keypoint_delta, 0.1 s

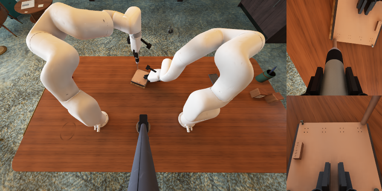R 30 729 513, -71 63 31, 40 0 92, 10. L -49 568 616, 0 100 0, -26 0 -96, 31. Camera 786, 0 91 42, 100 0 0

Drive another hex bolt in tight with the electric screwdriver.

R500505499502502498502502498 L499506499509500530492500470
